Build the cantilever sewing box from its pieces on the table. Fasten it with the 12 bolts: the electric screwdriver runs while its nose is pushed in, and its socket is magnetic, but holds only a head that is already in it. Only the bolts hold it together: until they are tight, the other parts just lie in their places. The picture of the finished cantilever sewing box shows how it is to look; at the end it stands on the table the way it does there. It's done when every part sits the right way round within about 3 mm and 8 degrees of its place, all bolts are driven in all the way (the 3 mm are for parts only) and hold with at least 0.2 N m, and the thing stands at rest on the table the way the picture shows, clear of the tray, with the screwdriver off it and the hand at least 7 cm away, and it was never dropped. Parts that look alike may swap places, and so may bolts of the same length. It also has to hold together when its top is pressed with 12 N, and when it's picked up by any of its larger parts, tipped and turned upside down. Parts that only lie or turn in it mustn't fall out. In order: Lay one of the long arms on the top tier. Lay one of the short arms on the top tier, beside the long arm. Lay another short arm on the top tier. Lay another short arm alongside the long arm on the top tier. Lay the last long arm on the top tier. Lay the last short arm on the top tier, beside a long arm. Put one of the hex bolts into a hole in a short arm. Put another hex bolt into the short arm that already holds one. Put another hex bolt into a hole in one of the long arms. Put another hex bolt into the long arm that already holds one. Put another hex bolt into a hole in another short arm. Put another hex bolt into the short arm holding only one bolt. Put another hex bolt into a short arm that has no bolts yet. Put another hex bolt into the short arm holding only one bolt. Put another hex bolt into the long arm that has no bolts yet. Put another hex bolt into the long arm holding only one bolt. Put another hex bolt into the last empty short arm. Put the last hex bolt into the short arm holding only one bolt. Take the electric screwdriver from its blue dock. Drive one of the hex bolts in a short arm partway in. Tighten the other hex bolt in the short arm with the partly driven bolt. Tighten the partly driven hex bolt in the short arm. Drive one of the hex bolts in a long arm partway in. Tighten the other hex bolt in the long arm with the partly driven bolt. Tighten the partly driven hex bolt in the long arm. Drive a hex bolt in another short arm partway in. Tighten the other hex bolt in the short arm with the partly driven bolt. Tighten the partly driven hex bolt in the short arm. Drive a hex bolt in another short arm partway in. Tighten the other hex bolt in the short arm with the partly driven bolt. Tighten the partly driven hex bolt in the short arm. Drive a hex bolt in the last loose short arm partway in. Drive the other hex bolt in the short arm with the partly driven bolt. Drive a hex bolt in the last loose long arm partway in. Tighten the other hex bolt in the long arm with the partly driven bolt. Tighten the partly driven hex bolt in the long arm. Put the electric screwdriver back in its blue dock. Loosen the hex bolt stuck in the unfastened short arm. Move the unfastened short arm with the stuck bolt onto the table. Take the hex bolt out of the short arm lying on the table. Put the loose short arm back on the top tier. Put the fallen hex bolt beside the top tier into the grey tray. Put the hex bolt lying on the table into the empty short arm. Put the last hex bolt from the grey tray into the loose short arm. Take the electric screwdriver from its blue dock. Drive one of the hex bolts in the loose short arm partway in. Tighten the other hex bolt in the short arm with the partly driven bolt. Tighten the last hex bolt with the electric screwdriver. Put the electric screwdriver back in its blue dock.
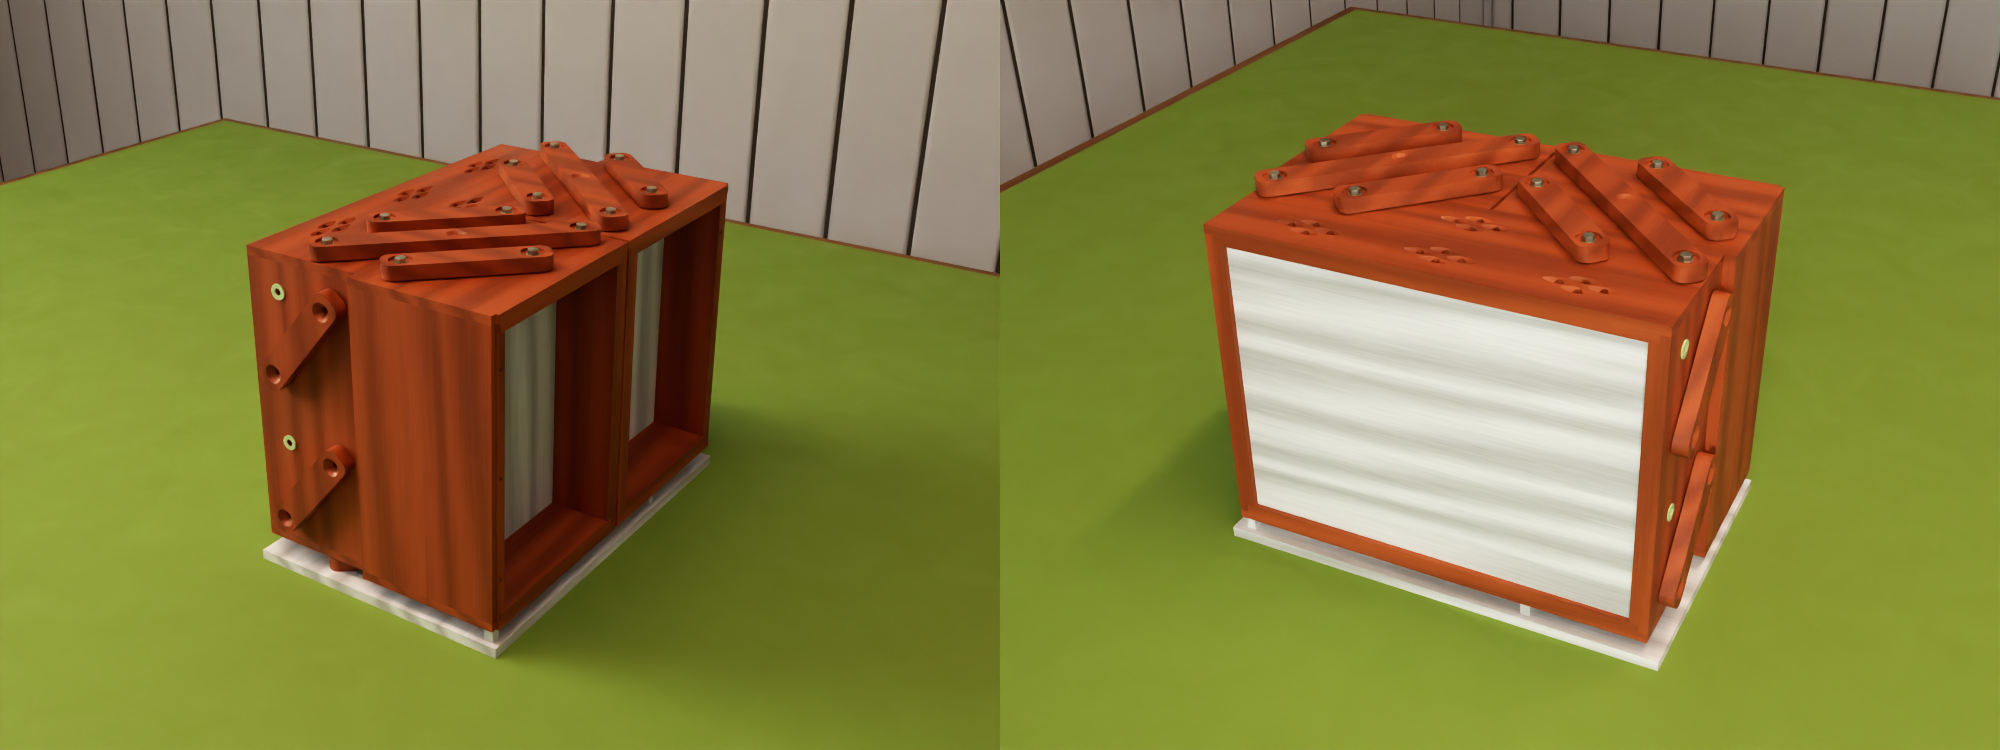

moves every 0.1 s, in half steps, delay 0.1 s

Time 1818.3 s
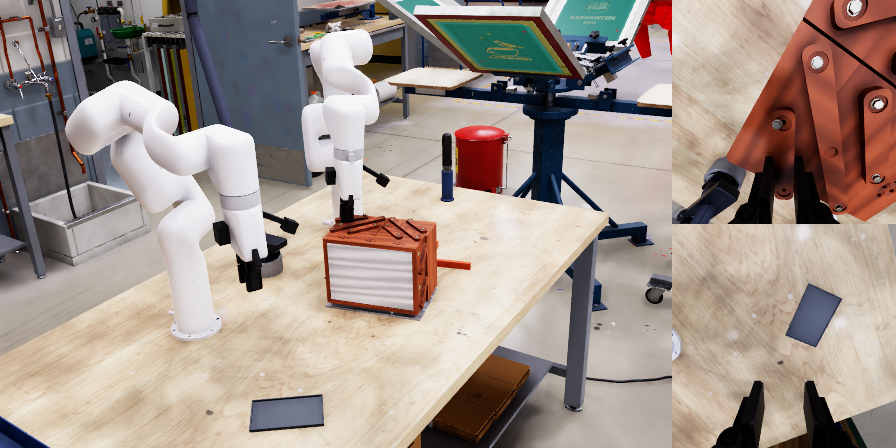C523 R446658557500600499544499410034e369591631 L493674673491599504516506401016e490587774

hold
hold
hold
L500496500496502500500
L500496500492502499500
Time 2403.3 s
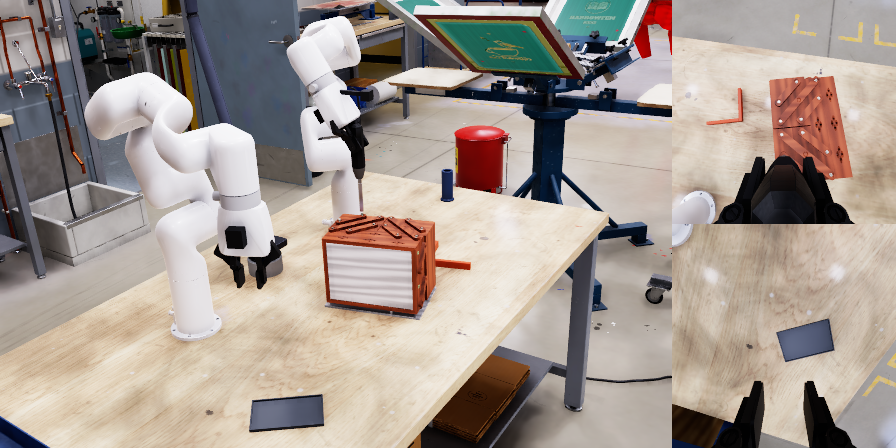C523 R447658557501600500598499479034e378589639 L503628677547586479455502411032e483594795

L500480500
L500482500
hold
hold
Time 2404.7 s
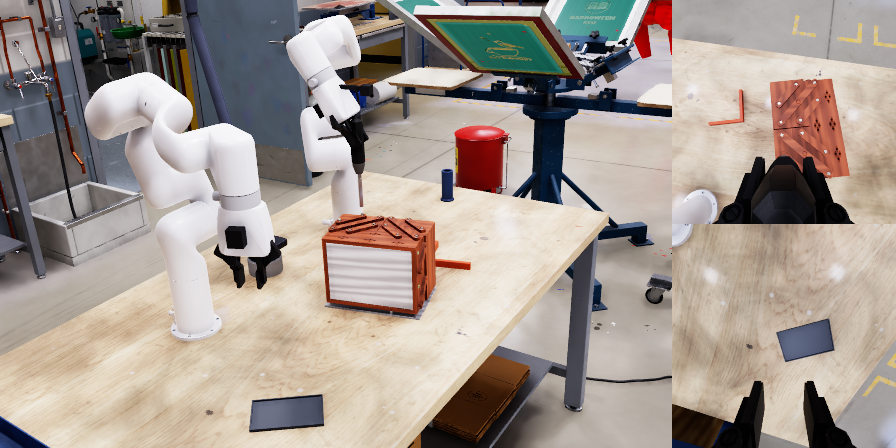C523 R447658557501600500598499479034e378589639 L503625677547586479455502411032e483593794

hold
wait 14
L498500500
hold
L498502500
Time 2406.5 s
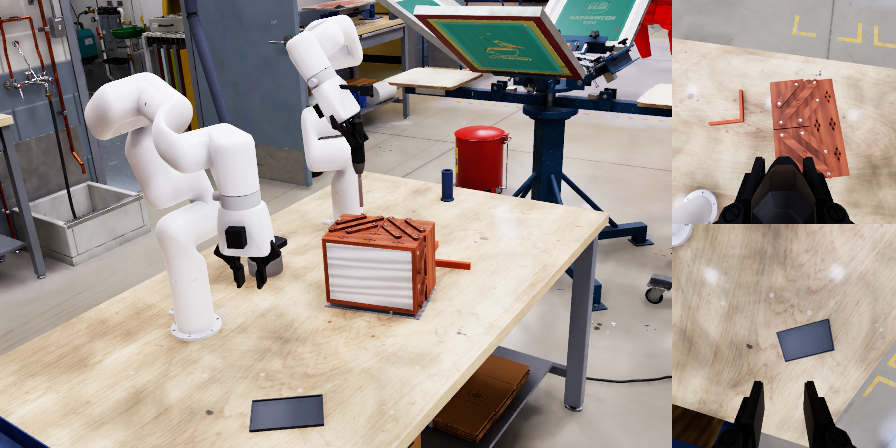C523 R447658557501600500598499479034e378589639 L503625677547586479455502411032e484593794

hold
L500502500
hold
hold
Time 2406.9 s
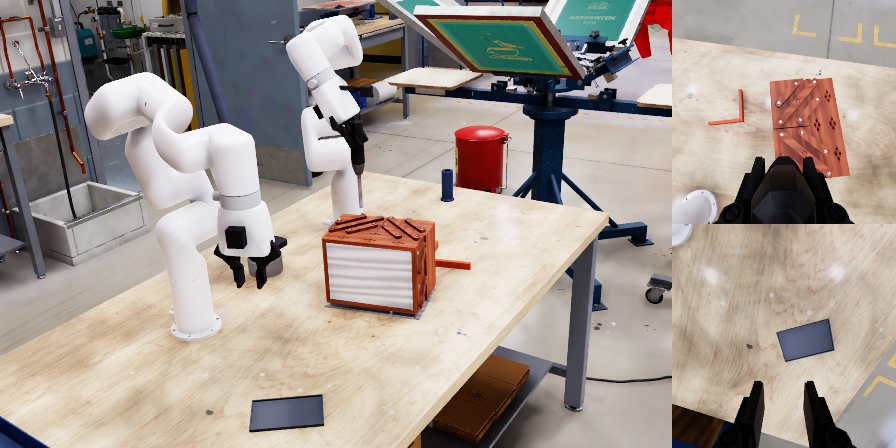C523 R447658557501600500598499479034e378589639 L503626677547586478455502411032e484593794

L500498500
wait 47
L499498488
L499496470
L499494448
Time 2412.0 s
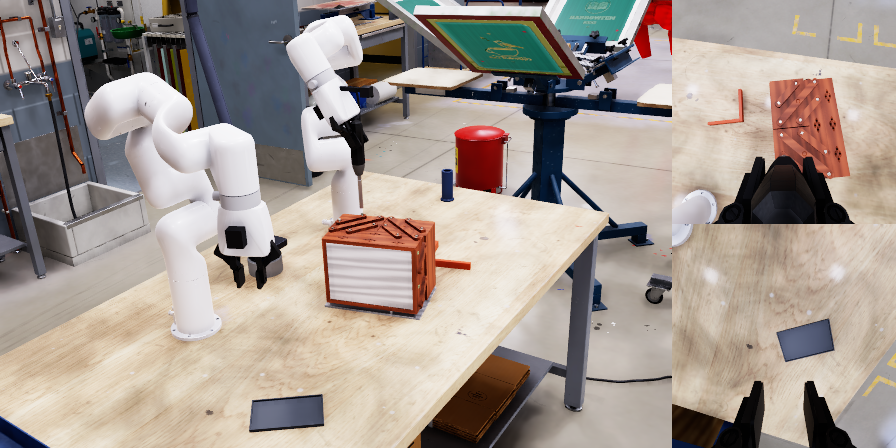C523 R447658557501600500598499479034e378589639 L503626676546586478455502411032e485593794

L497490428
L496490416
L498492418
L499492430
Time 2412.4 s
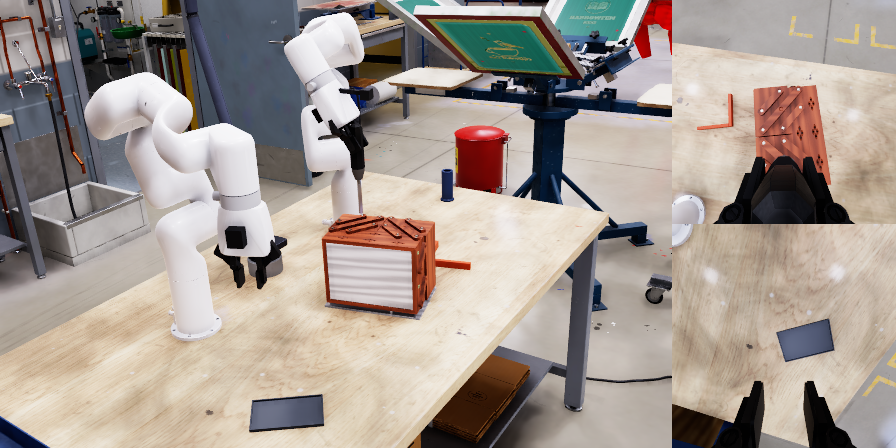C523 R447658557501600500598499479034e378589639 L502625663546586479455502411032e486588781

L499494448
L500506474498502500500
L497524490
L500538500
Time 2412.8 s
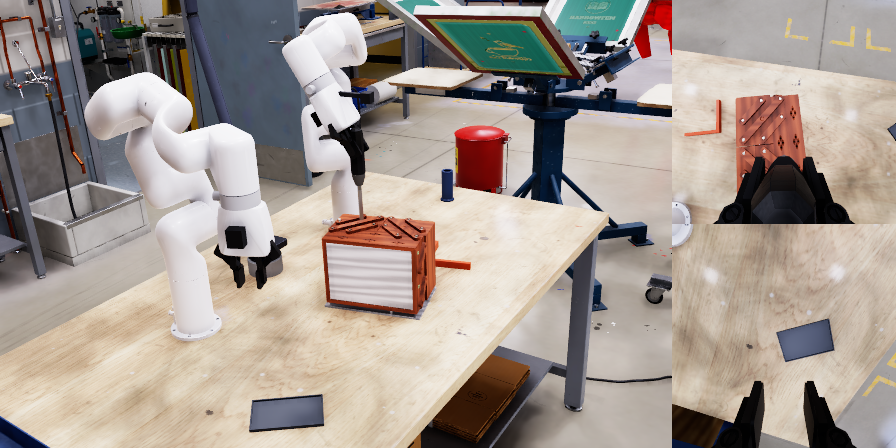C523 R447658557501600500598499479034e378589639 L502624651546586478455502411032e487587770

L500536500
L500524500
hold
hold
